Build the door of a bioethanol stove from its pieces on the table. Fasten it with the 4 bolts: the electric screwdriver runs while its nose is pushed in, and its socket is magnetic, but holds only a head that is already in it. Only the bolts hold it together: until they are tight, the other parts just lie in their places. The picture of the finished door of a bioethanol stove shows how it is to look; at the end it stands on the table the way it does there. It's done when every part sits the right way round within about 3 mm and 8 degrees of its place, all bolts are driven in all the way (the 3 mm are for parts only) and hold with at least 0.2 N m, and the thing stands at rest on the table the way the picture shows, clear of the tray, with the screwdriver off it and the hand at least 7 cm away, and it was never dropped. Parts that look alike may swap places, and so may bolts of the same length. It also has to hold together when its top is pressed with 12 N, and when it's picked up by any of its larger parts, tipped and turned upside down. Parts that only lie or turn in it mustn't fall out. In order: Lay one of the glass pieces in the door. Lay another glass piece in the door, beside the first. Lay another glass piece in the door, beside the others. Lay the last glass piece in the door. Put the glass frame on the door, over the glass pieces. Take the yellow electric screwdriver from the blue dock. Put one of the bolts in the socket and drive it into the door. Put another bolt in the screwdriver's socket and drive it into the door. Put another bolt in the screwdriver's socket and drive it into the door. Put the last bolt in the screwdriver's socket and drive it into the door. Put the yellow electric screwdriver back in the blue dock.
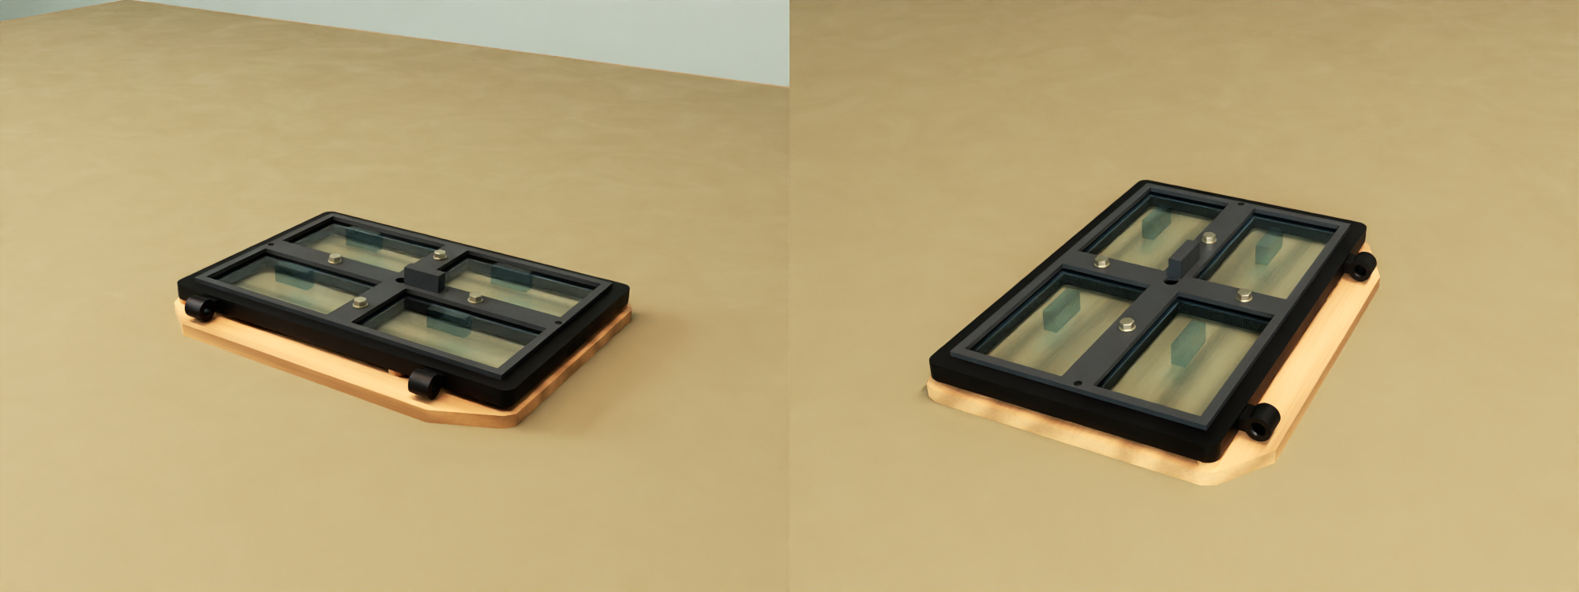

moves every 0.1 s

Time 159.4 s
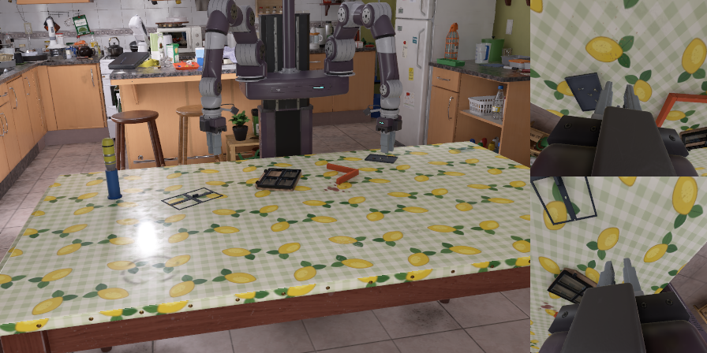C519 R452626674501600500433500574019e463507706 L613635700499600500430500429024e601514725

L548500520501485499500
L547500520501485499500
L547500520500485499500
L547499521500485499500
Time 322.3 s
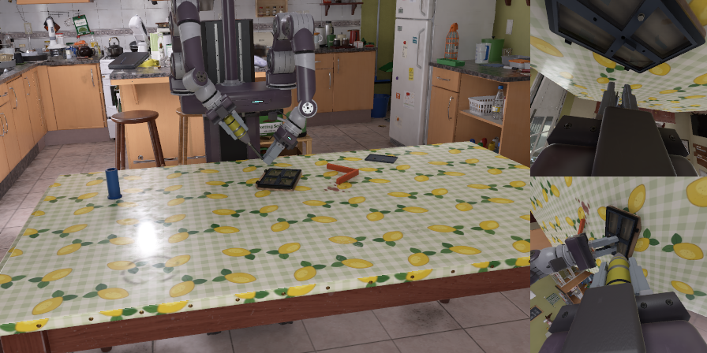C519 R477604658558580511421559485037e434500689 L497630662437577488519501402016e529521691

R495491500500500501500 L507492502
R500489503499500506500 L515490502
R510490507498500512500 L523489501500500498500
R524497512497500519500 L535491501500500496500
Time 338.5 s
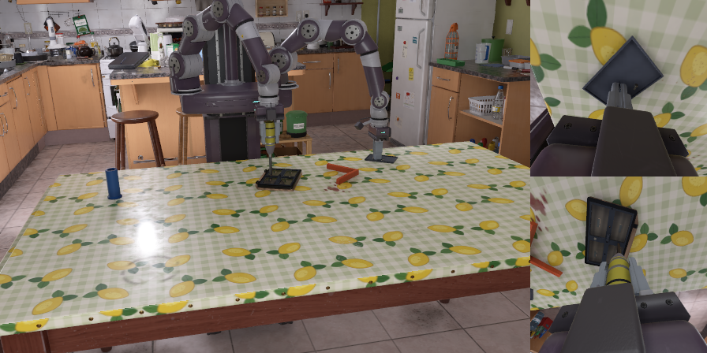C519 R501616668500600500402500482037e467504697 L607650723500600500515500401002e581528732

hold
R498502501
hold
R498502501
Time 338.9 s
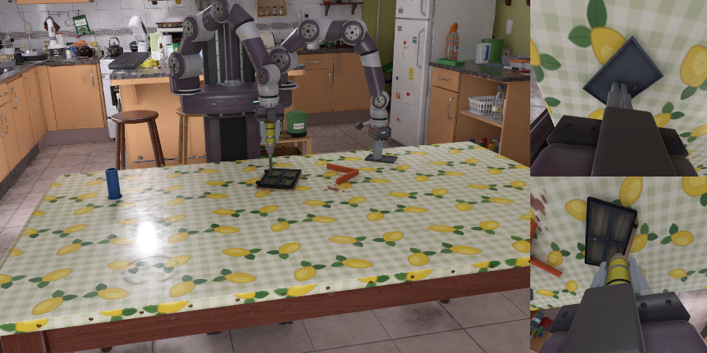C519 R501616668500600500402500481037e468504697 L607650723500600500515500401002e581528732

hold
hold
hold
R499502501
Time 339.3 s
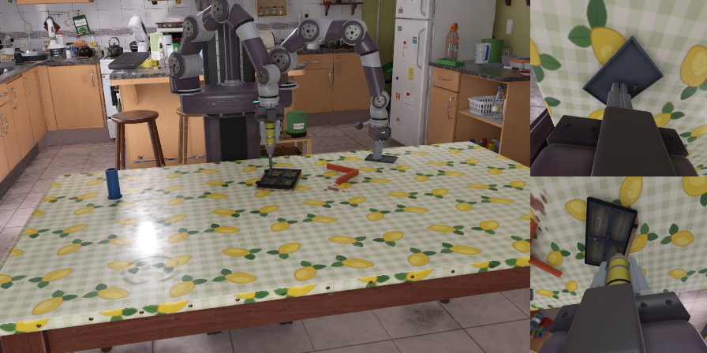C519 R501616668500600500402500481037e468504697 L607650723500600500515500401002e581528732

hold
R498502501
hold
R498502501
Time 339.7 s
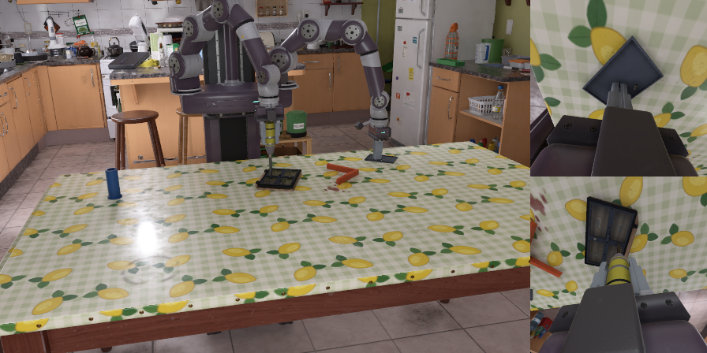C519 R501616668500600500402500481037e468504697 L607650723500600500515500401002e581528732

hold
hold
R498502501
hold
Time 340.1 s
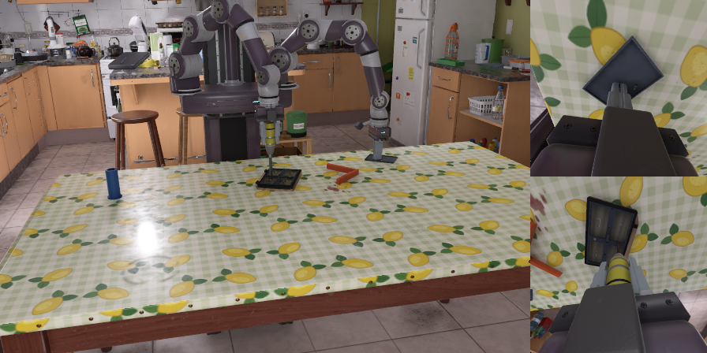C519 R501616668500600500402500481037e468505697 L607650723500600500515500401002e581528732

R498502501
hold
R498502501
hold
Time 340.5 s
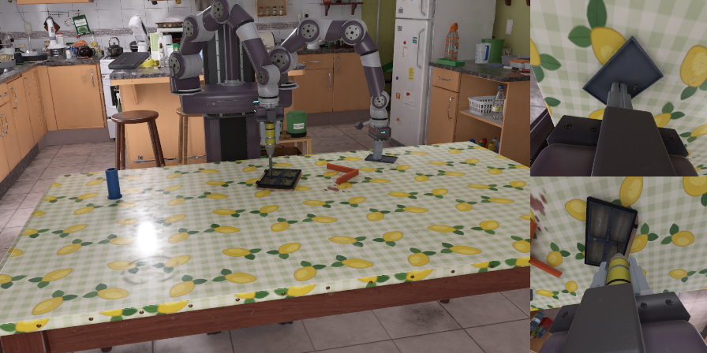C519 R501616668500600500402500481037e468505696 L607650723500600500515500401002e581528732

R498502501
hold
hold
R498502501
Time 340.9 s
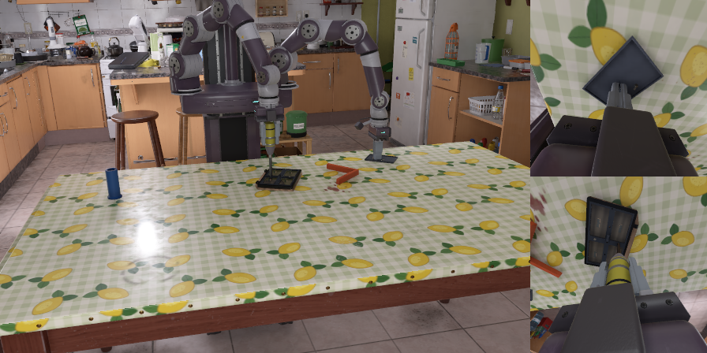C519 R501617668500600500402500481037e468505696 L607650723500600500515500401002e581528732

hold
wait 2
Re499506501
hold
R498502501
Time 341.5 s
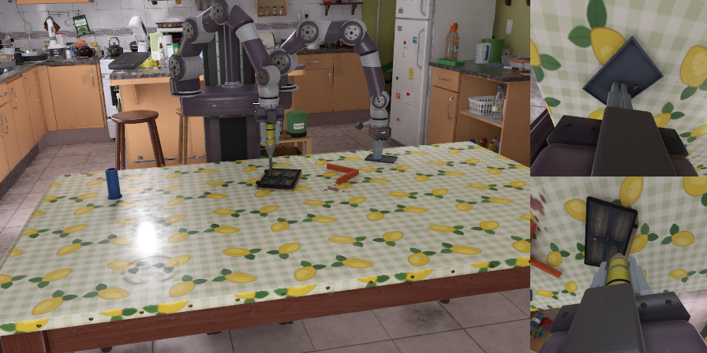C519 R501617668500600500402500481037e467506697 L607650723500600500515500401002e581528732

hold
hold
hold
hold
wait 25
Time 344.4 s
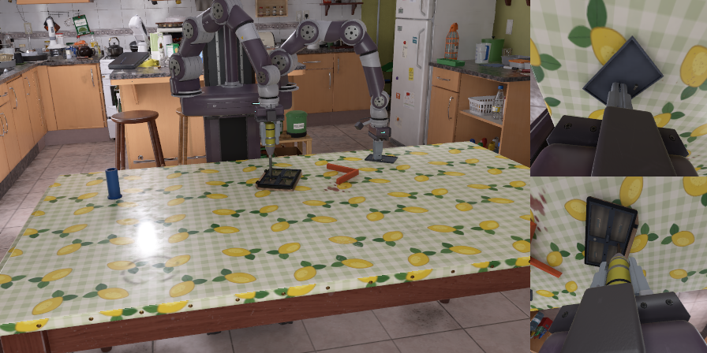C519 R501617668500600500402500481037e467506697 L607650723500600500515500401002e581528732

hold
hold
hold
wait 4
R498500501 L499495501
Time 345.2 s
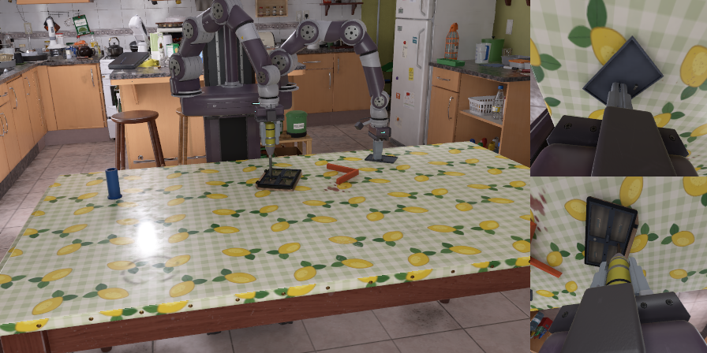C519 R501617668500600500402500481037e467506697 L607650723500600500515500401002e581528732

R498499501 L499489500
R498497501 L498480497
R498495501 L495474493500500501500
R498492501 L489474481499500503500
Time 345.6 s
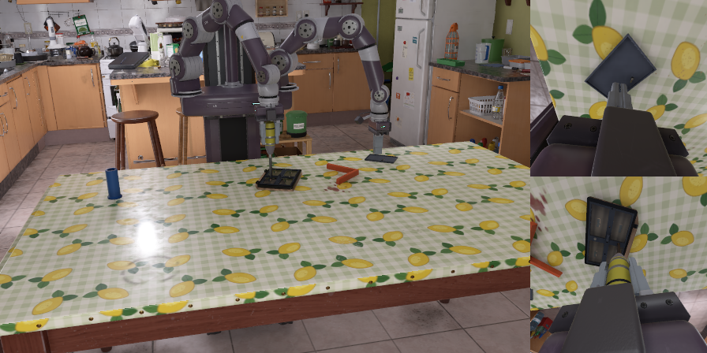C519 R501616668500600500402500482037e467505697 L606642721500600500515500401002e578522731

R498488501 L482477468499499505500
R499487501 L477483460499499507500
R498486500 L474489458498500508500
R496484499500500498500 L470494458498500508500
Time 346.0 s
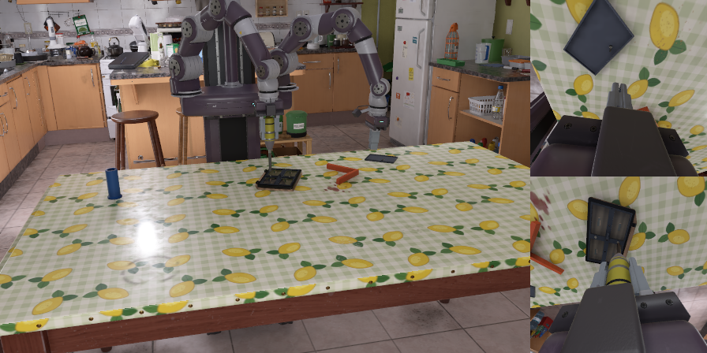C519 R501611668500600500402500481037e465502699 L598635706491600499516500401002e572517723

R493484499501500496500 L467496459498500508500
R489485497501500494500 L465497461497500508500
R485486496502500492500 L463498463497500508500
R483488495502500491500 L460498465498499508500
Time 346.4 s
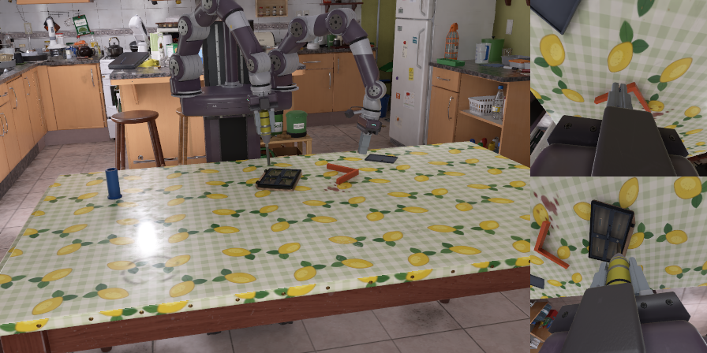C519 R497605667509600502402509482036e458497700 L583634689480598497516500401002e567518713

R482490494502500490500 L458498467498499509500
R482492495502500490500 L457498469497499509500
R482493495502500490500 L456498471497500509500
R481492494502500489500 L453498474498500509500
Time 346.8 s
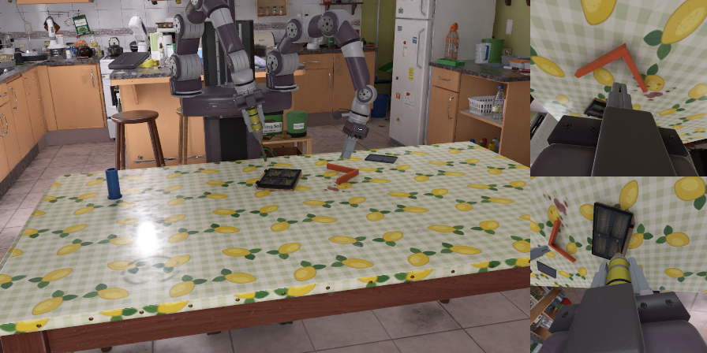C519 R490602664524597505405524482036e449494699 L566633675469595494517500401002e560519705

R481493494502500489500 L452498477498500509500
R481493495502500490500 L452497480498499509500
R481493495502500490500 L451497482498499509500
R482493495502500490500 L450497485498499508500
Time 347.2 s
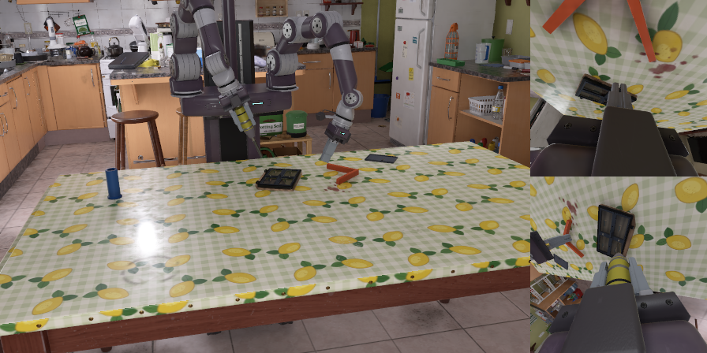C519 R482599661540591508410540483036e440493697 L545633666458590493518500402002e552520698

R483494495501500490500 L448497488498500509500
R484495496501500491500 L448497491498500509500
R486496496502500492500 L447498494498499509500
R488497496502500493500 L447498497498499508500
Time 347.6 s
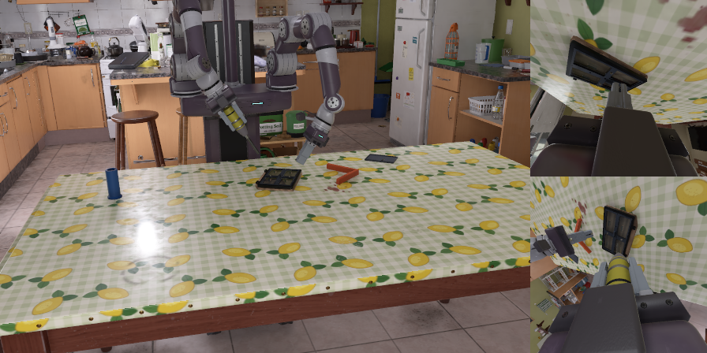C519 R476598659552585510417553484036e433494695 L523632661448585491518500402002e542520694

R490498497501500494500 L448497500498500508500
R494501499501500496500 L453497502498500508500
R498503500500500497500 L458498504498499507500
R501503501 L468498504499499506500
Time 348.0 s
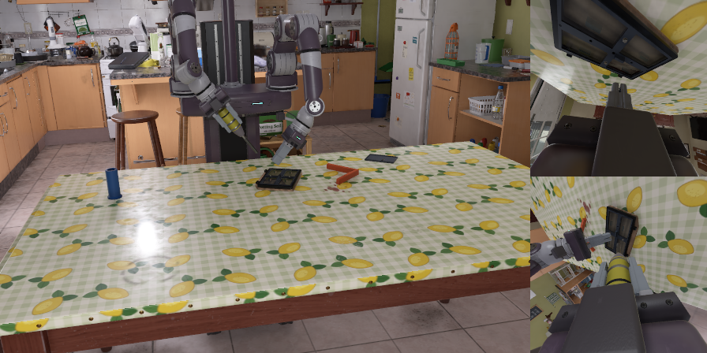C519 R473598658558581511421559485036e431497692 L503631661439579488519500402002e532521692

R502502501 L477498504499500504500
L488499503
L496499502500500501500
hold
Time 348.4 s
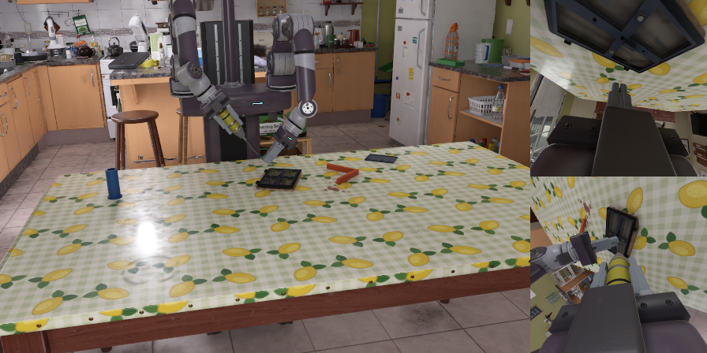C519 R473599658558581511421559485036e431497692 L497631662436576488519500402002e529522692

hold
hold
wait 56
R501500501
R503503502
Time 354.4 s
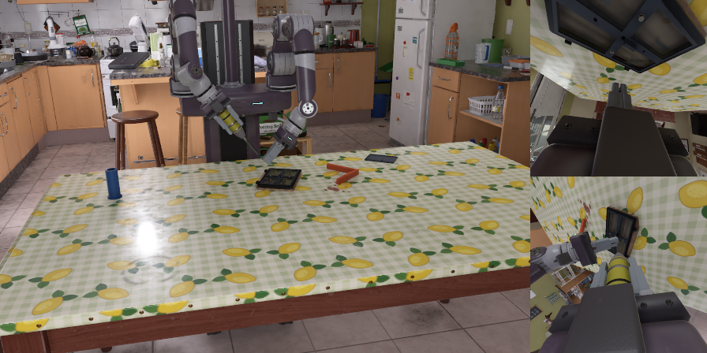C519 R474600658558581511421559485036e431497692 L497631662436576488519500402002e529522692

R505505503
R505505503
R504504502
R503502502
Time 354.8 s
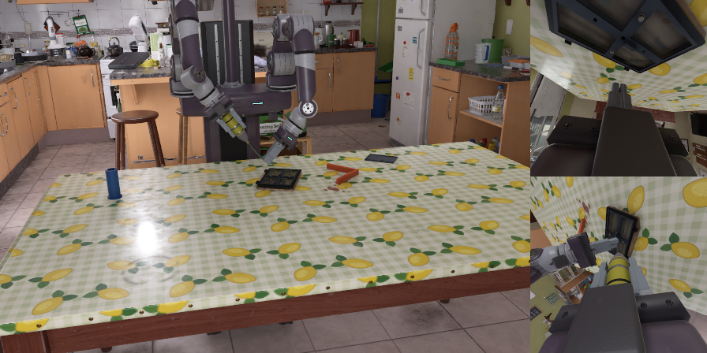C519 R476603658558581511421559485036e433499690 L497631662436576488519500402002e529522692

R502501502
hold
hold
R499498501
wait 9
R500499501
R501499501
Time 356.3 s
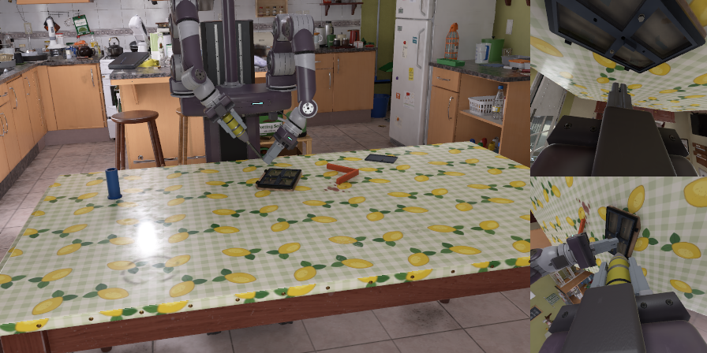C519 R476603658558581511421559485036e433499690 L497631662436576488519500402002e529522692

R501499501
R501499501499498499500
R500500501494492499500
R500500501490487498500
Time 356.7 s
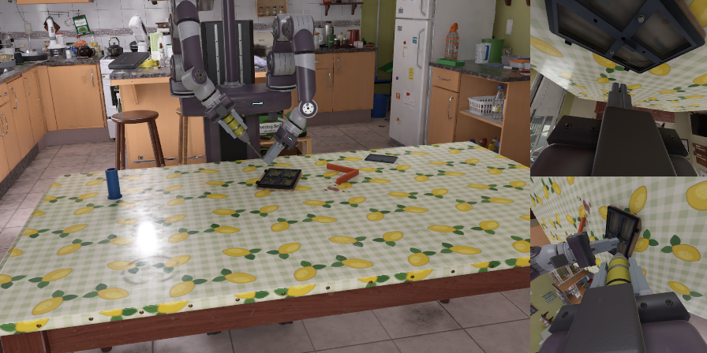C519 R477603658558580511422559479036e433500690 L497631662437576488519500402002e529522692

R501499501489485498500
R501499502489485498500
R500500503489485498500
R499500502489485497500
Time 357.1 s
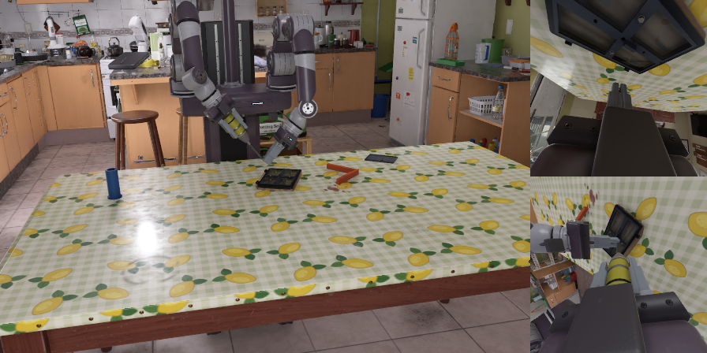C519 R477603658558580510432556452036e433500691 L497631662437576488519500402002e529522692

R499500501489485498500
R500499500489484498500
R501499500489484498500
R502499501489485498500
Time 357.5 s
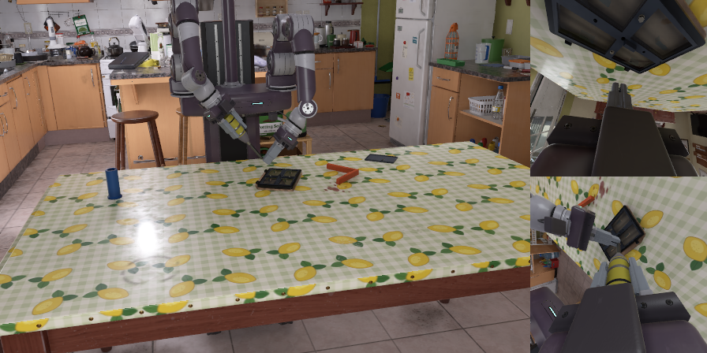C519 R477604658559580511448548429036e433501691 L497631662436576488519500402002e529522692

R501498503489485498500 L500498501
R500498503489485498500
R499500502489485498500
R499501501490485498500
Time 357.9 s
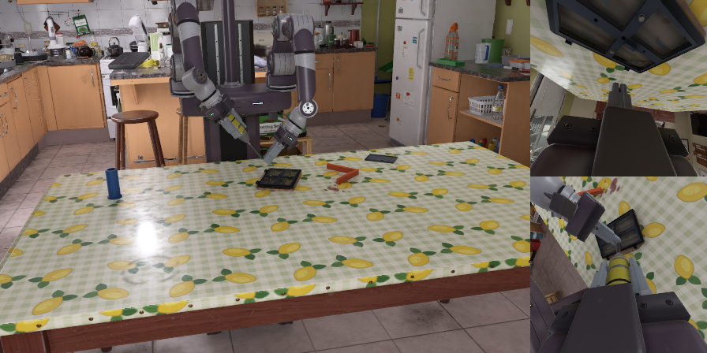C519 R477604659559580510467536413036e433502693 L497631662436576488519500402001e529522692

R500501500490485498500
R501500500493490499500
R502499502501501501500
R502499503507511502500
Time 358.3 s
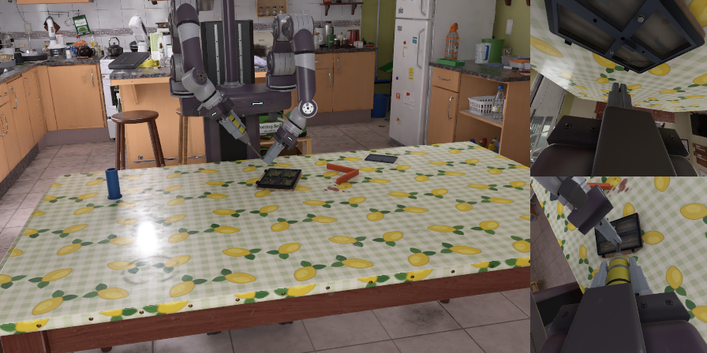C519 R477604658559580511479529407036e433502692 L497631662437576488519500402001e529522692

R500499503511515502500
R499500502512516502500
R499501501512515502500
R500501500512515502500
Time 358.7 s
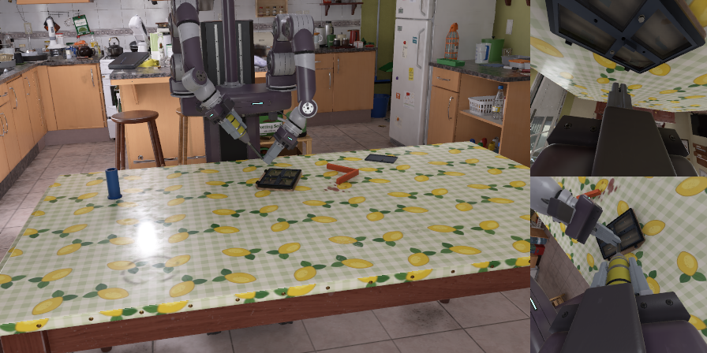C519 R477604659559580510458542420036e433502692 L497631662437576488519500402002e529522692

R501500500511515503500
R501499501511515503500
R501499502511515502500
R500499503511516502500
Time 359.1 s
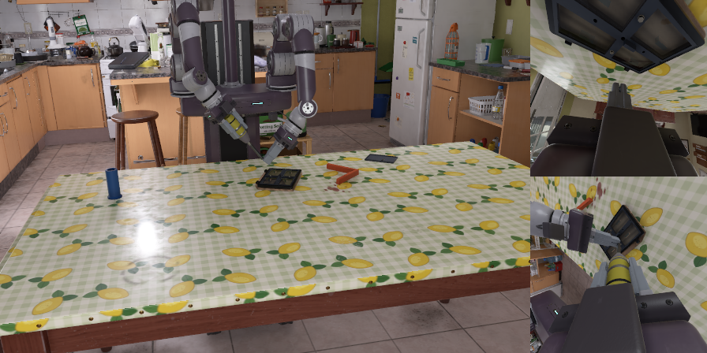C519 R477604658559580511440552439036e433501691 L497631662437577488519500402001e529522692

R500500503511515502500
R499500502512515502500
R500500501512515502500
R501500501512515502500
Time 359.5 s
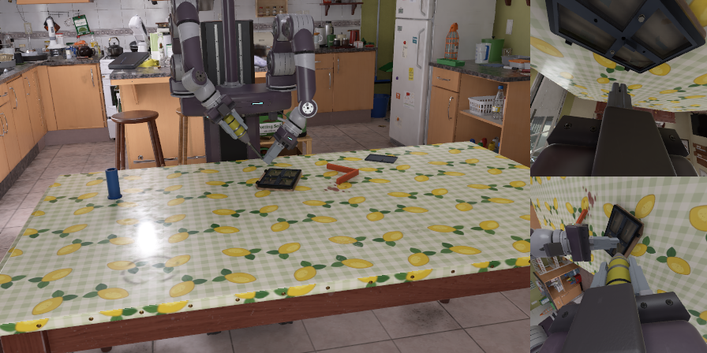C519 R477604658559580510427558465036e433501690 L497631662437576488519500402001e529522692

R501500501511515502500
R500499501509512502500
R500499501505506501500
R500500502502502500500
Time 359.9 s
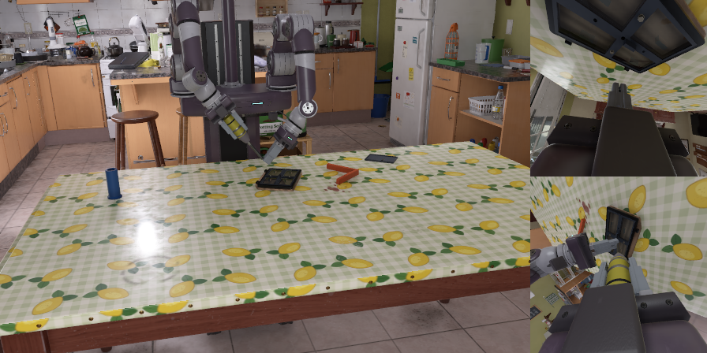C519 R477604658559580511421560485036e434500690 L497631662437576488519500402001e529521692

hold
hold
Re500505505
hold
